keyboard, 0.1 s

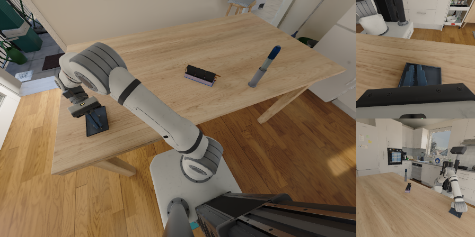R -366 500 262, 51 55 -66, -79 -2 -62, 6. Base. Camera 1281, 0 86 51, 100 0 0

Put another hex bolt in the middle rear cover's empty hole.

> d2 r6 w1 x1
